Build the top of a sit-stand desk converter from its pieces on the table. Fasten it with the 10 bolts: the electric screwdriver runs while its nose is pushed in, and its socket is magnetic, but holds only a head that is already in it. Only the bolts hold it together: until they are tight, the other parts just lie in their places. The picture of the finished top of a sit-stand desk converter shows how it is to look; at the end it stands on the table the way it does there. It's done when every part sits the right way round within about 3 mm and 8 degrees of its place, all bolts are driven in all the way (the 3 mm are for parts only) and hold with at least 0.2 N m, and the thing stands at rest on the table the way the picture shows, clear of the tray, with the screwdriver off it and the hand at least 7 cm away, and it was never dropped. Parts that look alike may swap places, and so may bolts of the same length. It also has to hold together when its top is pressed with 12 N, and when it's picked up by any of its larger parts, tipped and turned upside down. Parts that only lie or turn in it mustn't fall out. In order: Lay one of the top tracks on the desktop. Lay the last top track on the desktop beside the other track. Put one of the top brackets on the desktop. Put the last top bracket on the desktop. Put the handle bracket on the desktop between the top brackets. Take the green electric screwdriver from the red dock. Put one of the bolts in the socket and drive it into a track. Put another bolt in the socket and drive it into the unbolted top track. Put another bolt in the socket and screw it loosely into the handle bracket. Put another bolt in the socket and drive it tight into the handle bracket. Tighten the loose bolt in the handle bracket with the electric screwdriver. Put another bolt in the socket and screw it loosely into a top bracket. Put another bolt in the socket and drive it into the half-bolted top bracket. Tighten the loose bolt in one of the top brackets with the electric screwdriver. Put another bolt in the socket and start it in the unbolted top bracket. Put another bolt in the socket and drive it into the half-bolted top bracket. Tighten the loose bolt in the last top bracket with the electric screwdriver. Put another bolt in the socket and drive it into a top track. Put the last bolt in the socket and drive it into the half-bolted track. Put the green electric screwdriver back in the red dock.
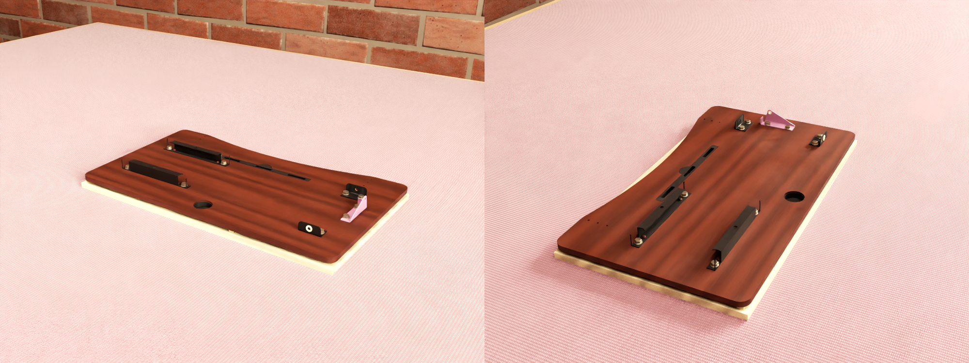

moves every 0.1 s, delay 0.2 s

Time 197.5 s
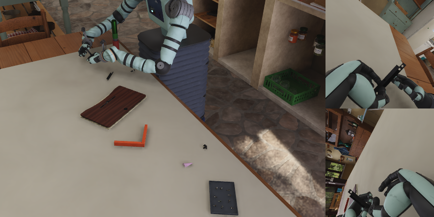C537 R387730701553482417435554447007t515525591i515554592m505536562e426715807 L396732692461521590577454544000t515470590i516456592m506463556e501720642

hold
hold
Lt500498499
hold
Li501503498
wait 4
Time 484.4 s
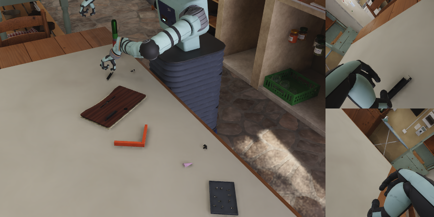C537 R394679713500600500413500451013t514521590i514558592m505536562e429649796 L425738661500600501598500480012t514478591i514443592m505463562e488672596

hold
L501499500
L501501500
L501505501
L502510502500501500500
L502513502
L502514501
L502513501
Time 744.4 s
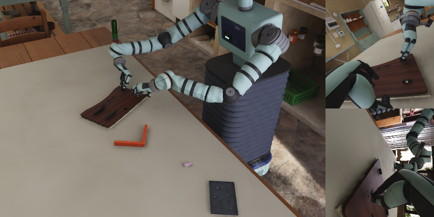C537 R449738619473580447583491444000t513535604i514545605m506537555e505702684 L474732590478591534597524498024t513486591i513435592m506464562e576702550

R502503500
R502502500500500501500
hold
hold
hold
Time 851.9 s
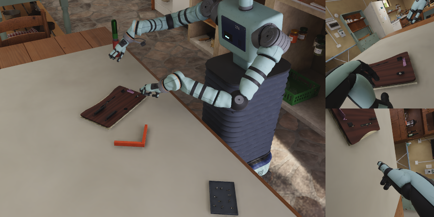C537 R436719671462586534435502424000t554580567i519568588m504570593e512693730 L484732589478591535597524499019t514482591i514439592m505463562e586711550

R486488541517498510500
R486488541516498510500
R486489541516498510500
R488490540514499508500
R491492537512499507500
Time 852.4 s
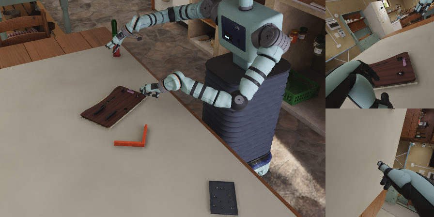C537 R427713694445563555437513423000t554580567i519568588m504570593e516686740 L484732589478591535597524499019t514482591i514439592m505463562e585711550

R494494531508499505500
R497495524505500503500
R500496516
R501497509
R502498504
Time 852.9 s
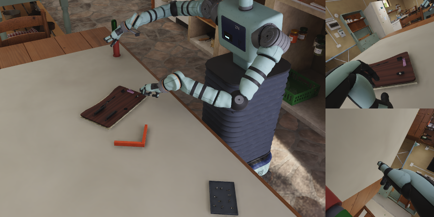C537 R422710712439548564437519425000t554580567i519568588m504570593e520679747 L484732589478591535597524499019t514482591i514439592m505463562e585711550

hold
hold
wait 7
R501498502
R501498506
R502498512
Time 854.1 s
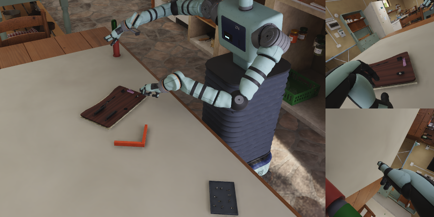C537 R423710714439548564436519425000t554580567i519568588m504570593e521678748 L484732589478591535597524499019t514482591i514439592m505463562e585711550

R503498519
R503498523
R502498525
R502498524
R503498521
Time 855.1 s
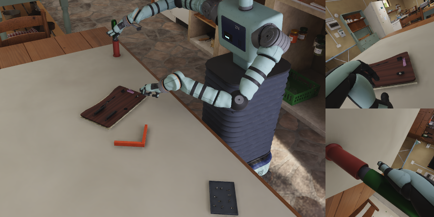C537 R424710733439548564436519425000t554580567i519568588m504570593e528669756 L484732589478591535597524499019t514482591i514439592m505463562e585711550

R507497505
R505497504
R504497503
hold
Ri501497499
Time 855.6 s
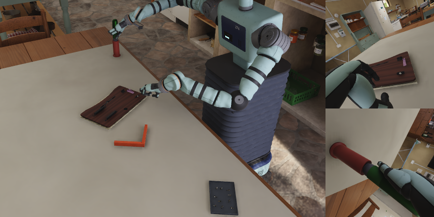C537 R426709736439548564436519425000t554580567i519569588m504570593e530666757 L484732589478591535597524499019t514482591i514439592m505463562e586711550

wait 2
Ri500496499
R503498501i500497500m500488493
R503498502500499500500i500498500
R504498502m501489493
Rm501490492
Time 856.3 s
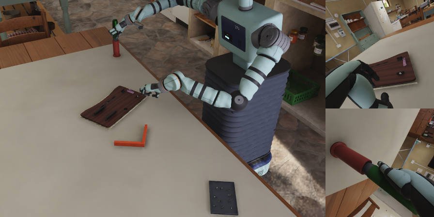C537 R426709736439547564436519425000t554580567i520570588m504563590e531666758 L484732589478591535597524499019t514482591i514439592m505463562e586711550

Rm500491491
R501499500i500494496m500498498
Ri500492495m500498498
R501499499i500492495m500497497
R500500499i500492495m500496496
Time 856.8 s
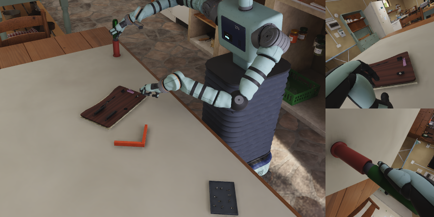C537 R426709736439547564436519425000t554580567i519569587m504553582e531666758 L484732589478591535597524499019t514482591i514439592m505463562e586711550

R500500499i500491495m500495495
R500500499i500491496m500496494
R500500499i500492496m500496495
R500500499m500496495
R500500499i500494496m500497495
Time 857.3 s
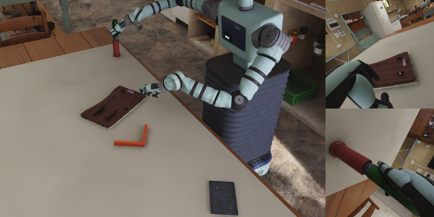C537 R425710736439547564437519425000t554580567i519563586m504548579e530667757 L484732589478591535597524499019t514482591i514439592m505463562e585711550

R500500499i500494496m500497495
Ri500494496m500497495
Ri500494496m500497494
Rm500497494
Ri500494496m500497494
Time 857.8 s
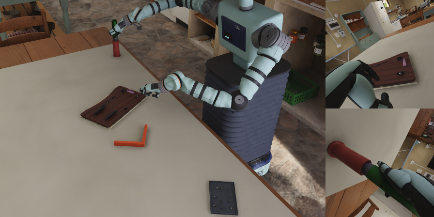C537 R424710735439548563437519425000t555580567i519561585m504545578e529667757 L484732589478591535597524499019t514482591i514439592m505463562e585711550

Rm500497494
Rm500497494
Ri500494496m500497494
hold
Rm500497494
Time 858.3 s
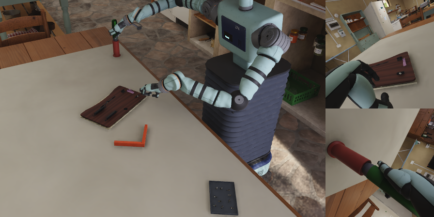C537 R424710735439548563437519425000t555580567i519559585m504543577e529667757 L484732589478591535597524499019t514482591i514439592m505463562e585711550

R502498500i499494495
Rm500497494
R502496500m500497494
R502493500i500494495m500497493
R501490499
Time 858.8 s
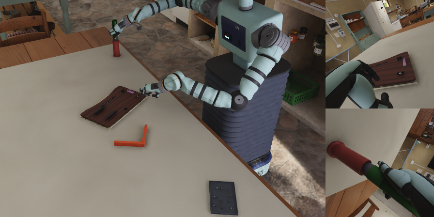C537 R424710735439548563437519425000t554581566i518556585m504541576e529667756 L484732589478591535597524499019t514482591i514439592m505463562e585711550

R502487499i500495495m500498493
R502483499i500495495m500498493
R502480499i500495495
R502477500i500495495m500498493
R502474501i500495495m500498493
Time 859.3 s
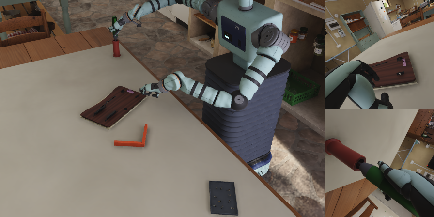C537 R424705735439547564437519425000t554581566i518553584m504538574e529664757 L484732589478591535597524499019t514482591i514439592m505463562e586711550

R502470500m500498493
R502468499i501495495m500498493
R503469499m500499492
R503471499i500495495m500499492
R502475499m500499492
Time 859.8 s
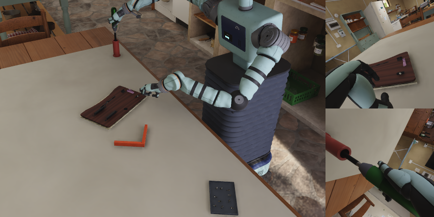C537 R424690735439547563437519425000t554581567i519550583m504535573e529652757 L484732589478591535597524499019t514482591i514439592m505463562e586711550

R502479500i499495495m500499492
R503483500i500495495m500499492
R503487500i500495494
Rm500499492
R502495500i501495494
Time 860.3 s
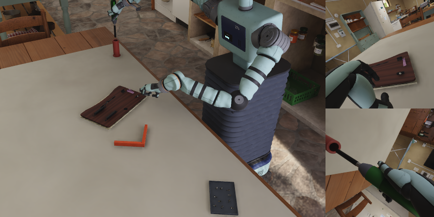C537 R424680735439547563437519425000t554581567i518547583m505533571e530647756 L484732589478591535597524499019t514482591i514439592m505463562e586711550

Rm500500492
R503497499m500500492
Ri501496494m499500492
Ri501496494m499500491
hold
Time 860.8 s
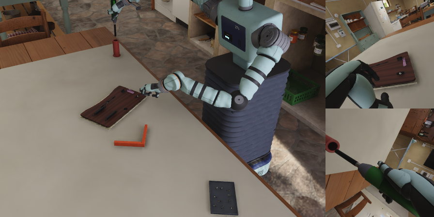C537 R424679735439547564437519425000t554580567i517545582m505531569e530647756 L484732589478591535597524499019t514482591i514439592m505463562e586711550

Ri500496494
Rm500500491
Ri500496494
hold
Ri500496494
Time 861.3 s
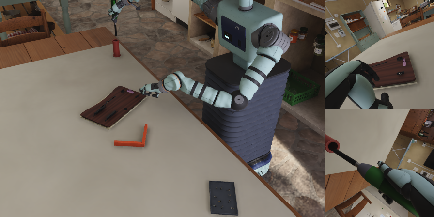C537 R424680735439547564437519425000t554580567i518543581m505529568e530647756 L484732589478591535597524499019t514482591i514439592m505463562e586711550

hold
Ri500496494m499500491
hold
hold
Ri500496493m500501491
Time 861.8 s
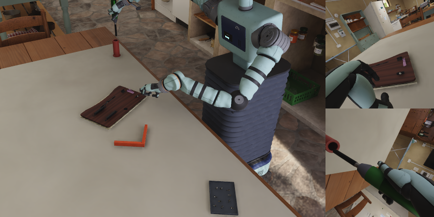C537 R424680735439547564437519425000t554580567i518542581m505528567e530647756 L484732589478591535597524499019t514482591i514439592m505463562e586711550

hold
hold
hold
Ri500496493m499501491
hold
hold
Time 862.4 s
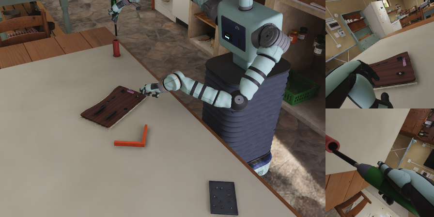C537 R424680735439547564437519425000t554580567i518541580m505527566e530647756 L484732589478591535597524499019t514482591i514439592m505463562e586711550

hold
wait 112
Rm500501491
hold
hold
hold
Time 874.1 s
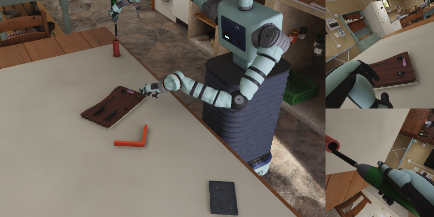C537 R424680735439547564437519425000t554580567i518540580m505527566e530647756 L484732589478591535597524499019t514482591i514439592m505463562e586711550

Rm499501491
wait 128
Re498507500
Re498514501
Re498513500 L503498497t501495500i501505500
R503497497499499499500e498509500 L505497493500499499500e503498499
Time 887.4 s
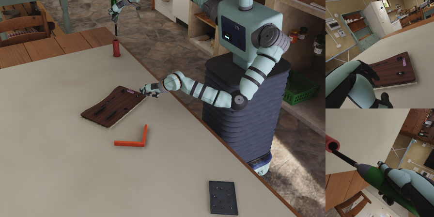C537 R424679735439547564437519425000t554580567i518540580m505526566e530649757 L484732589478591535597524499019t514482591i514439592m505463562e585711550

R504496492 L509497486500497498500i501505500
R507495487499498499500 L515496477499495497500i500505500
R510497482499497499500 L520498469499493496500t500499500i500505500
R511496475498496500500 L522495463499492496500t500498500
R513496469499495499500 L524496460499492496500t500497500
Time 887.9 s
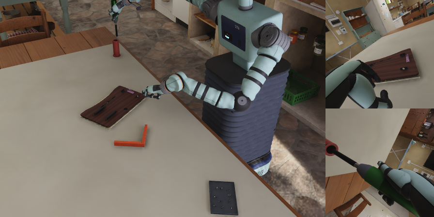C537 R425679732438549562438519424000t554580567i518540580m505526566e530653757 L488732583479592533598521503011t515478591i515445592m505463562e589711547

R515496464499495499500i500496493 L524497459499491495500t500496500
R517496460499494500500 L524497459499491495500t500499499i501503499
R518495459499494500500m500501491 L524497459499491495500t500496497i501506497m500500498
R518495458499494499500 L524498459499491495500t500494496i501507496m500500497
R518495458500493499500e490480489 L525499459498491496500t500500501i499497501m500500501
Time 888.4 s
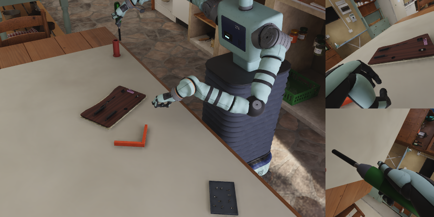C537 R431679714433549556446519418000t554580567i518539579m505526565e528650756 L500730561482594528597513518005t515474591i515449592m506463562e602709537

R518495460500493499500m499501491 L525498458498491496500
R518495461499494500500 L525499459498491496500
R517496459499494500500 L525499459498491496500t500501501
R517495458499493499500 L524497459498491496500
R517495459499493499500m500502491 L524498459498490496500
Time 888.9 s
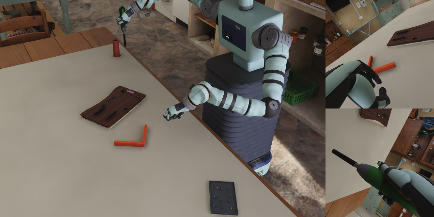C537 R440677691427549548455519413000t554580567i518539579m505526565e522647751 L514730538485596523593507535004t515473590i515449592m506464562e615705529

R517496459499493500500 L525498459498490496500
R517495459500494500500 L525498459498491496500
R517495459500494500500 L524498459498491496500e513493494
R517495458499493500500i500497493 L524499459498490497500
R517496458499493499500 L524499460497490497500
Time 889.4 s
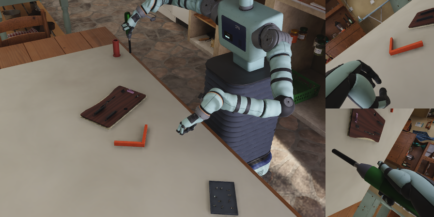C537 R448676668422550538466519408000t554580567i518538579m505526564e510660741 L527730515489598517586501551005t515473591i515448592m506463563e626698523

R517495458500494500500 L525499460497491496500
R517496459500494500500i500497493m499502491 L525499460498491497500
R517496459499494499500 L525498460498490497500
R516496460499494499500 L525498460497490497500
R516495460499493500500i500497493m500502491 L524499459497490497500
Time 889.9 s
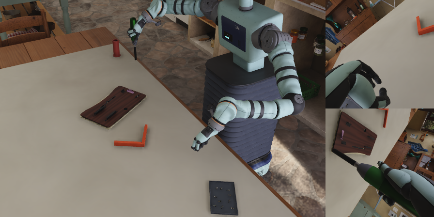C537 R457675644418549529478519404000t554580567i518538579m505525564e499668723 L540731492492599512575498566005t515473591i515448592m506463563e633693521

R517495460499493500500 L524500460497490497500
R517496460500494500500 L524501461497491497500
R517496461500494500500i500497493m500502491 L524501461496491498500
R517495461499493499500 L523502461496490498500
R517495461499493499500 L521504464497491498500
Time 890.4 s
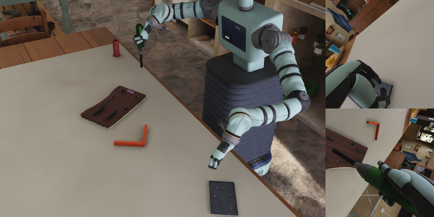C537 R465674620415549519489519402000t554580566i518538578m505525564e493670702 L553731469496600507562497579005t515473591i515448592m506463563e636689519

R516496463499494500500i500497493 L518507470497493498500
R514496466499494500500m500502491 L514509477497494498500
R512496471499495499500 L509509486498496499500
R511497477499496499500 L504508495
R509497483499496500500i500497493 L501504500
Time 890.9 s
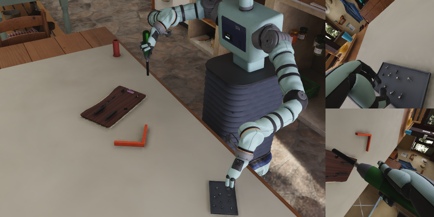C537 R474672598414549510500519402000t554581566i518537578m505525563e493670682 L564736450499600502549499587005t515473591i515448592m506463563e632688518

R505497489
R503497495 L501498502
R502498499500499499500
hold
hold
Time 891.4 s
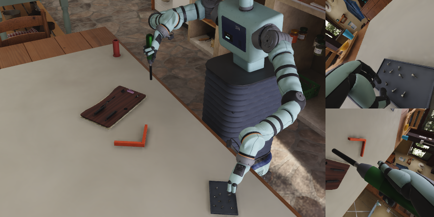C537 R477672588413549505505518402000t554581566i518537578m505524563e494670674 L565739448499600501548500588005t515473591i515448592m506463563e631689518

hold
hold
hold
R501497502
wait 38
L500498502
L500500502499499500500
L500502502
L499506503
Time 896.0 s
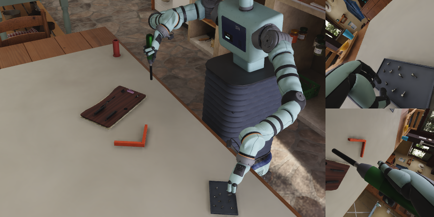C537 R478672588413550505505519402000t554581566i518537578m505524563e494670674 L565739448499600501548500588005t515473591i515448592m506463563e631689518

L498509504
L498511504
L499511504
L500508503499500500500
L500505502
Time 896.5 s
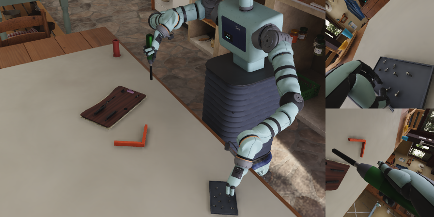C537 R478672588413550505506519402000t554581566i518537578m505524563e494670674 L564744449499600500547500588005t515473591i515448592m506463563e630692519

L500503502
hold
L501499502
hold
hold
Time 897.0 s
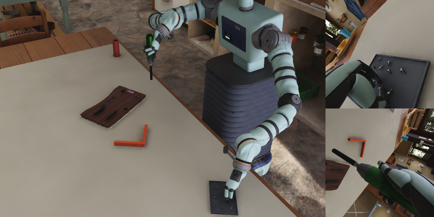C537 R478672588413550505506519402000t554581566i518537578m505524563e494670674 L564748449499600499547501588005t515473591i515448592m506463563e629693520

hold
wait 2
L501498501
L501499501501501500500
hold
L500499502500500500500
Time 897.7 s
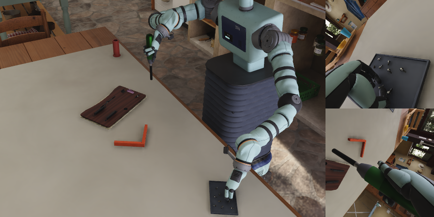C537 R478672588413550505506519402000t554581566i518537578m505524563e494670674 L564748449499600500547501588005t515473591i515448592m506463563e629693520

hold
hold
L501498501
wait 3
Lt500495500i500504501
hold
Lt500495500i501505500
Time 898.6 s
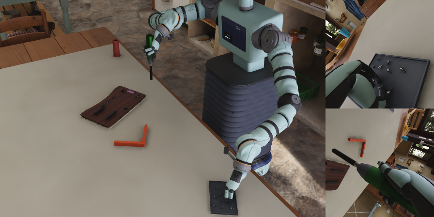C537 R478672588413550505505519402000t554581566i518537578m505524563e494670674 L564748449499600500548500588004t515473591i515448591m506463563e629693520

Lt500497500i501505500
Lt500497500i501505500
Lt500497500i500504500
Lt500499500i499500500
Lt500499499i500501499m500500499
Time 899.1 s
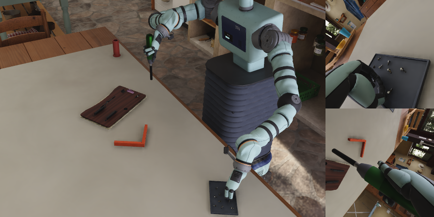C537 R478672588413550505506519402000t554581566i518537578m505524563e494670674 L564748449499600500547500588000t515467591i516456592m506463563e629693520

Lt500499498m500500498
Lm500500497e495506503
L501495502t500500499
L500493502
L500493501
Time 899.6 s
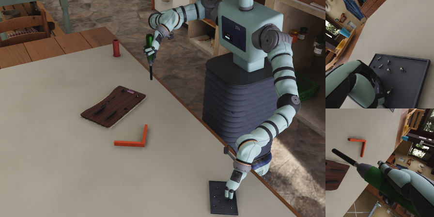C537 R478672588413550505506519402000t554581566i518537578m505524563e494670674 L564748449499600500548500588000t515467590i516456591m506463560e628694521

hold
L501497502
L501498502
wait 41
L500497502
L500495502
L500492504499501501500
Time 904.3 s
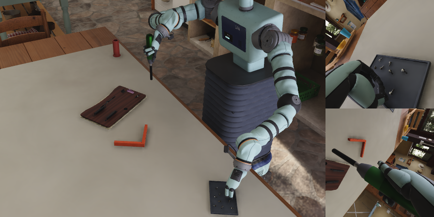C537 R478672588413550505505519402000t554581566i518537578m505524563e494670674 L564747449499600500548500588000t514467590i516456591m506463560e629694521

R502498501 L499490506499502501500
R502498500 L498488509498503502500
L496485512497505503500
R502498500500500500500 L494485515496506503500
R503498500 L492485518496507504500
